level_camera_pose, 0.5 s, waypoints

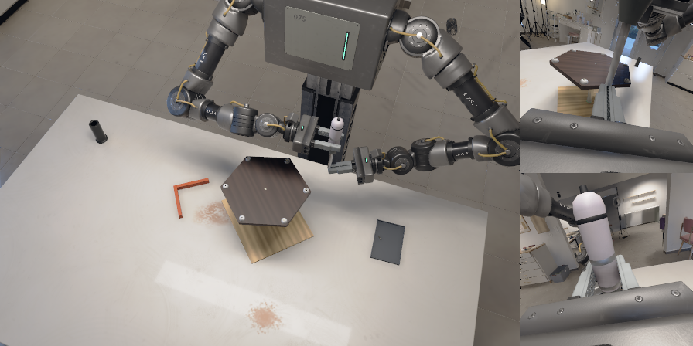R 197 1015 789, 95 0 -32, -32 0 -95, 34. L 195 1158 793, -99 15 -3, -3 -1 100, 2. Base. Camera 1402, -2 83 56, 100 3 0
R549754447595500468468500405034 L549789448401515497497499600002 B500500500

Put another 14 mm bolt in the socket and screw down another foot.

R549754447595500469469500405000 L548789448400503497497499600004 B500500501
